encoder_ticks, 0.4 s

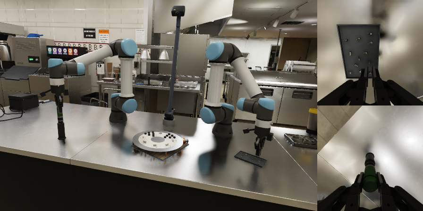R joints -38 1 112 112 90 2, 511 -599 196, -1 0 -100, -64 -77 0, 30. L joints -45 -1 140 141 90 14, 401 579 51, 1 2 -100, -86 51 0, 8. Camera 1476 230 532, -95 -21 -25, -23 97 5
1620,2058,3320,3326,3074,2076,30,1531,2040,3645,3652,3076,2208,8

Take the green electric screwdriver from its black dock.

1620,2059,3321,3327,3073,2076,0,1532,2044,3650,3663,3077,2209,9
